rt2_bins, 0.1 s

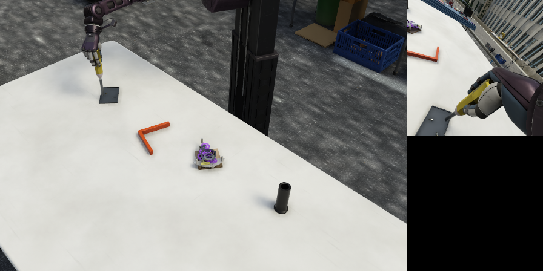R 573 -18 189, -4 15 -99, 48 87 11, 21, tips 12 13 104, 20 44 105, 4 47 105, -8 36 47, -18 35 42. Base. Camera 694 1565 1164, -25 -70 -66, -94 34 1

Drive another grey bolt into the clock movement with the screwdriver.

0 134 127 128 128 128 128 237 128 128 128 128 128 128 128 128 128 128 128 128 128 128 128 128 128 128
